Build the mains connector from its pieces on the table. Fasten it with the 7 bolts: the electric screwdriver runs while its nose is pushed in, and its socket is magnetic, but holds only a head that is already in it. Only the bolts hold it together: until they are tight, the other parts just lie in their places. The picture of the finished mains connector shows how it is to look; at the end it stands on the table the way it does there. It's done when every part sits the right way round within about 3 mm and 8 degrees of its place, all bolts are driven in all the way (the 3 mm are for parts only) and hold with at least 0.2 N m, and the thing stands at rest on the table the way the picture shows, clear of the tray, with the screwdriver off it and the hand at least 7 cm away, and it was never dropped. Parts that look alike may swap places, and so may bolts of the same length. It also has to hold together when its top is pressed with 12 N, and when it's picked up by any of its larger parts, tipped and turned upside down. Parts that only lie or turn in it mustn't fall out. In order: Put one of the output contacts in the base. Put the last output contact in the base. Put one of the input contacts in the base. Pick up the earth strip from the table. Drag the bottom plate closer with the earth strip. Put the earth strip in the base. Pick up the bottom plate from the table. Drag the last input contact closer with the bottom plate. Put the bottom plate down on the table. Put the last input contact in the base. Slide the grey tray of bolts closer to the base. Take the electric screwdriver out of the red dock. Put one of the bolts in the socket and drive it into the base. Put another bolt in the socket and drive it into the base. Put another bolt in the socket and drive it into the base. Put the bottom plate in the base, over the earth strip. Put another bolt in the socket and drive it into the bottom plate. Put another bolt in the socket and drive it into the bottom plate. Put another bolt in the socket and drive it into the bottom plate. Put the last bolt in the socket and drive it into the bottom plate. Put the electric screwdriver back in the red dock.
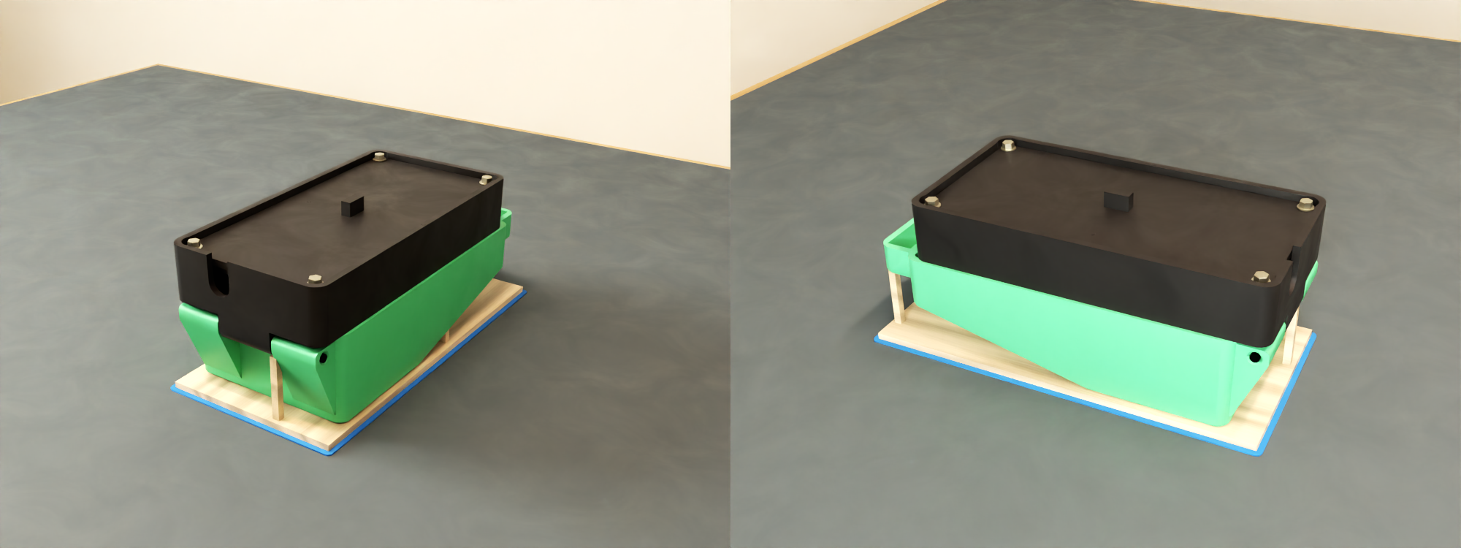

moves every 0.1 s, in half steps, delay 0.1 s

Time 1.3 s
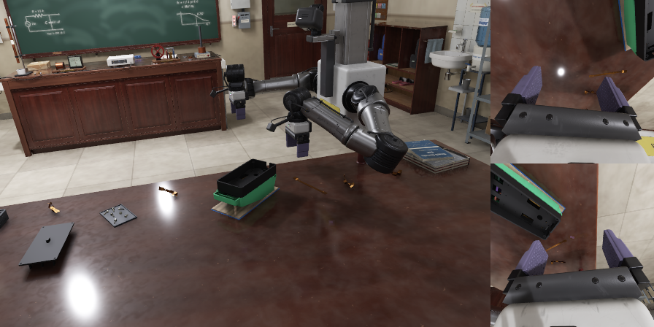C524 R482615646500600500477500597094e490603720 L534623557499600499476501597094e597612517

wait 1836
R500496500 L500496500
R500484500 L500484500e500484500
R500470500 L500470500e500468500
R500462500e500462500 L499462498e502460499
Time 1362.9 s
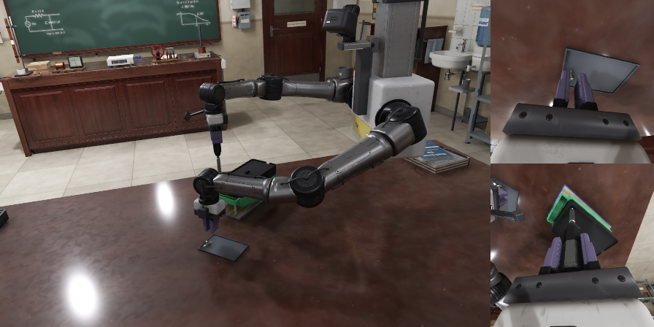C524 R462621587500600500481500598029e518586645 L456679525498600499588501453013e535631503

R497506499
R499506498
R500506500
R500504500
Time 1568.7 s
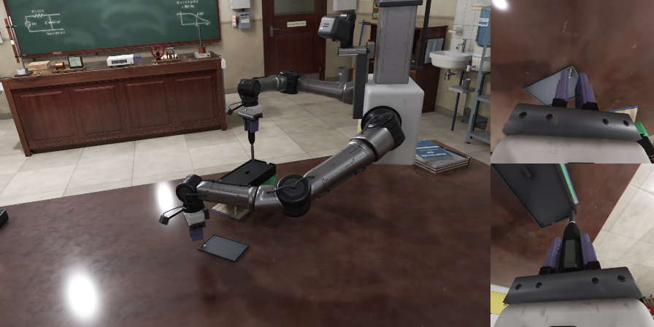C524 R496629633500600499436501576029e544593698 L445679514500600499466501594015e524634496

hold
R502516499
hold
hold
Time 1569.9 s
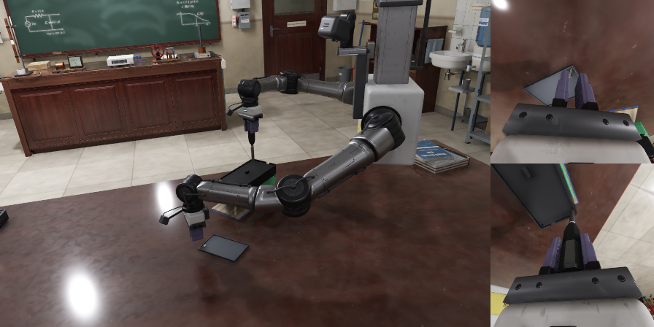C524 R496629632500600500436500576029e544593697 L445679514500600499466501594015e524634496

hold
hold
hold
hold
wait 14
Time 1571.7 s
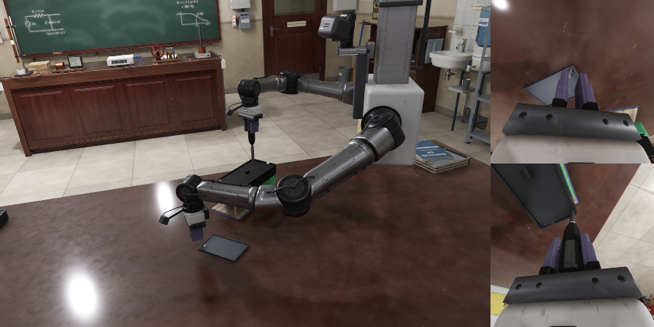C524 R496629632500600500436500577029e544593697 L445679514500600499466501594015e524634496

hold
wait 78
R503512501
R503508501 L510504501503500501500
R503502501 L523508503506500503500
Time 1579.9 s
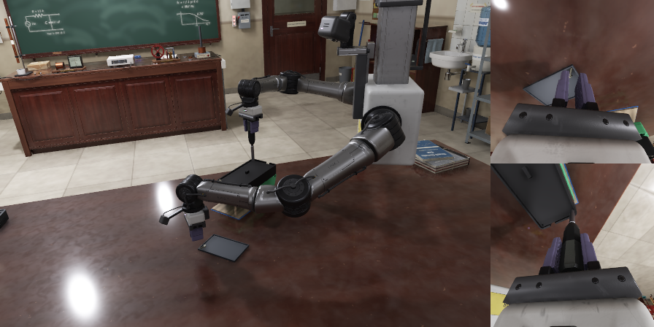C524 R496629633500600500436500577029e544593698 L445679514500600499466501594015e524634496

R502492499 L536514507512500505500
R502484499 L544516510515500506500
R502470499e501478497 L538522511513500502500
R501454502 L524524510510500501500
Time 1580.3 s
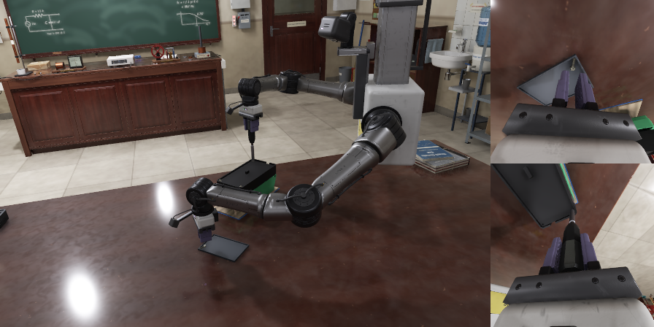C524 R496626632500600500436500577029e544591697 L453683516496600508466491594015e532639488

R498456501 L509524509
R498468501 L503520505
hold
R500494500
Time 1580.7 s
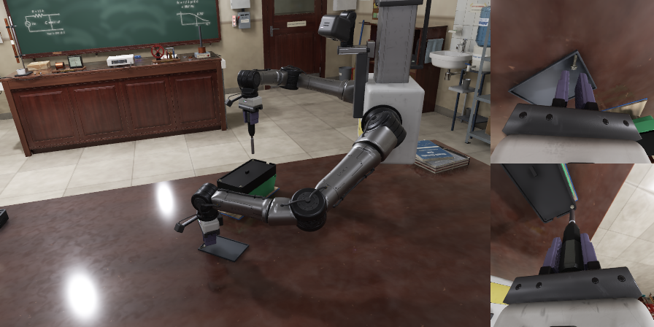C524 R496619632500600500436500577029e544588697 L455687517496599510466489593015e534641487

hold
hold
L498500501
hold
hold
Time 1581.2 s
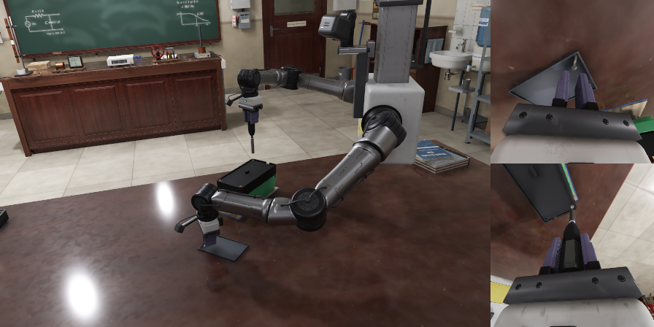C524 R496619632500600500436500577029e544587697 L455687518496599510466489593015e534641487

L498502501
L498504501
L498508501
L498510501
L498510501
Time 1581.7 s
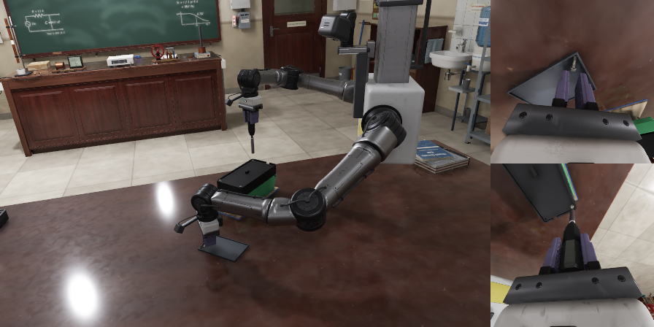C524 R496619632500600500436500577029e544587697 L454687518496599510466489593015e534641488

L500510500
L500508500
hold
L498502501
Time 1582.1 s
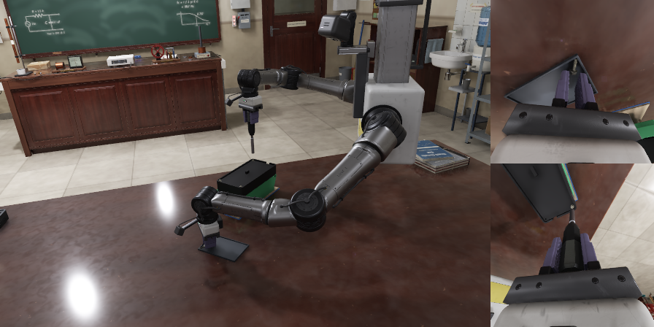C524 R496619632500600500436500577029e544587697 L454689518496599510466489593015e534642488

hold
hold
hold
hold
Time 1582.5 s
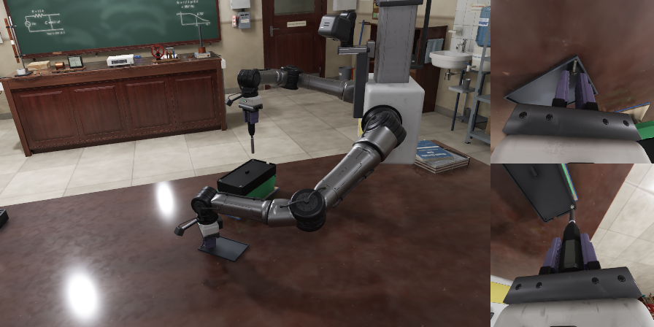C524 R496619632500600500436500577029e544587697 L454690518496599510466489593015e533642488

L500500500500500500497
L500500500500500500496
L500500500500500500509
hold
L500500500500500500497
hold
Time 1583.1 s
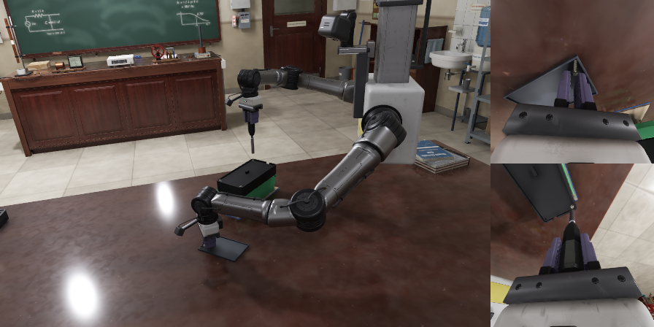C524 R496619632500600500436500577029e544587697 L454690518496599510466489593011e533642488

hold
L500500500500500500497
hold
L500500500500502500497
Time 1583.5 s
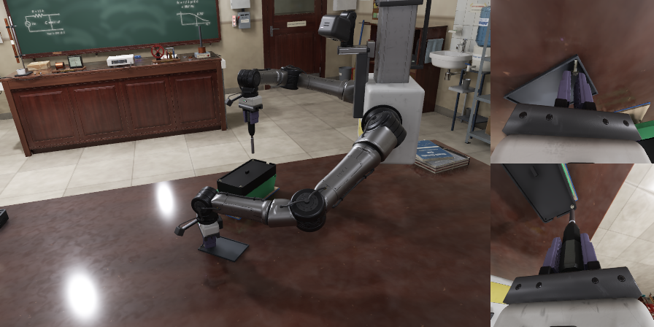C524 R496619632500600500436500577029e544587697 L454690518496599510466489593010e534642488

hold
hold
L498500501501500502509
L498500501501500502509
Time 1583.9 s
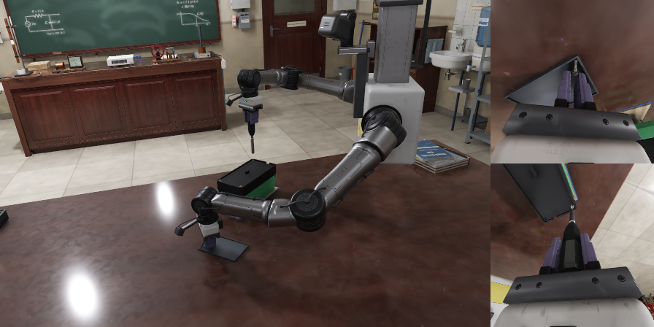C524 R496619632500600500436500577029e544587697 L454690518496599510466489594010e534642488

L498500501500500500509
hold
hold
hold
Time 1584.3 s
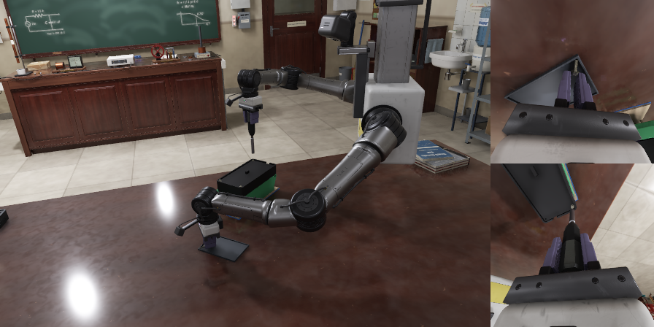C524 R496619632500600500436500577029e544587697 L454690518496599510466489593010e534642488

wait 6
L499500503
L501498502
L506496503
L515496506
L524498507
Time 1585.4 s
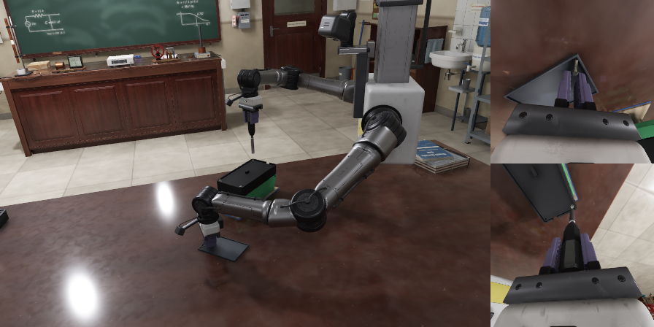C524 R496619633500600500436500577029e544587697 L455689518496599510467489594010e535642487

L534498511
L541498516e523500471
L543502515500500500497
L537502513
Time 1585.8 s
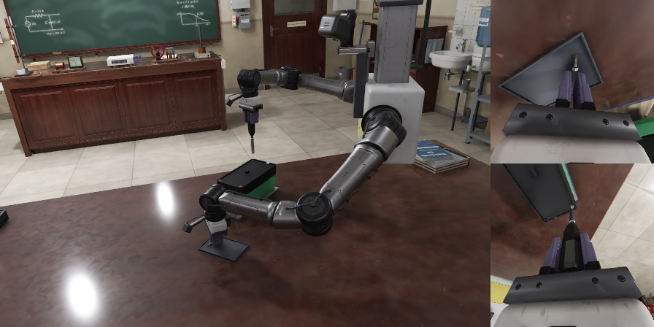C524 R496619632500600500436500577029e544588697 L462689521495599510466489594009e538643483

L492500498
hold
L485496497500500500497
hold
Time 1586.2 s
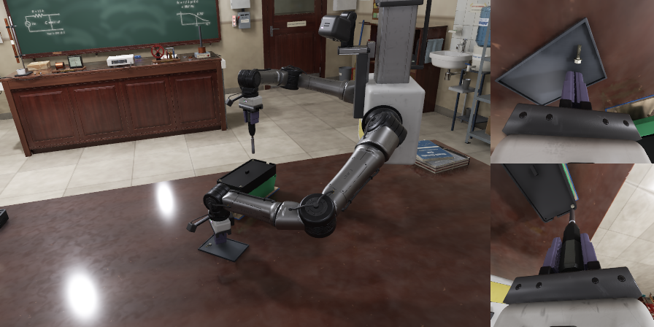C524 R496619632500600500436500577029e544588697 L463689521495599510466489594000e539643482

hold
hold
hold
hold
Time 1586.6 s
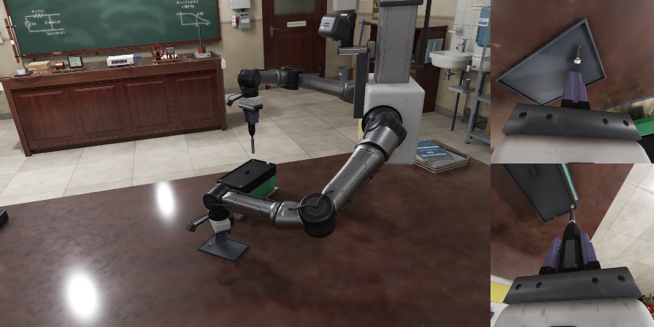C524 R496619632500600500436500577029e544588696 L463689521495599510466489594000e539643482

hold
hold
hold
L498500501
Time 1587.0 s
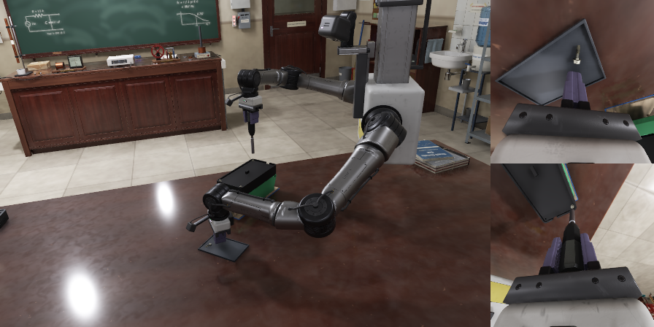C524 R496619632500600500436500577029e544588696 L463689521495599510466489594000e539643482

hold
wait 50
L500500500500500500519
hold
hold
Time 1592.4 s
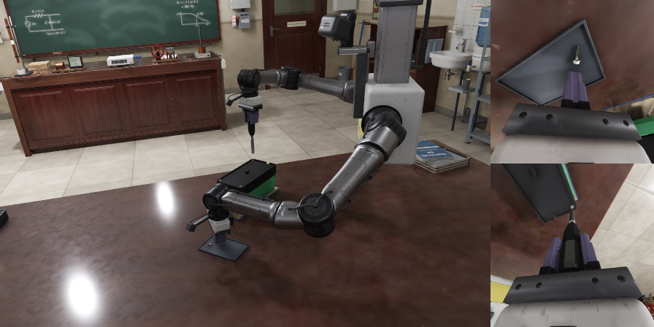C524 R496619632500600500436500577029e544588696 L463689521495599510466489594000e539643482

hold
hold
hold
hold
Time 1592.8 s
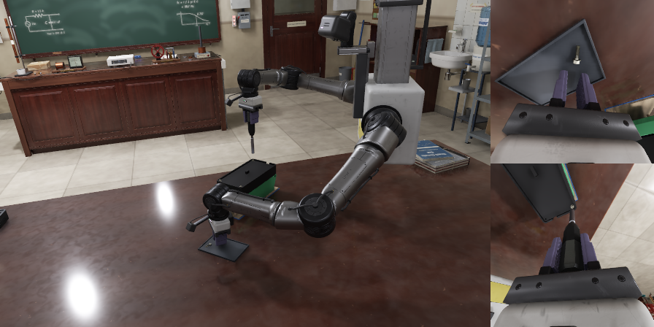C524 R496619632500600500436500577029e544588696 L463689521495599510466489594019e539643482

L496502500496496497500
L493504499491492496500
L489506501488488495500
L486506499485486494500
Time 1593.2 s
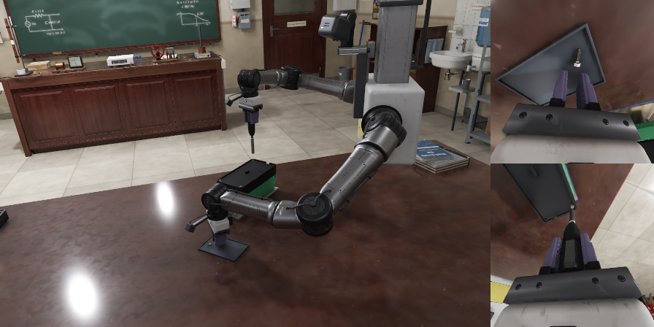C524 R496619632500600500436500577029e544588696 L462690521497600504461495592019e537643484

L484506495488490495500
L483504494494494497500
L485502494
L490502494
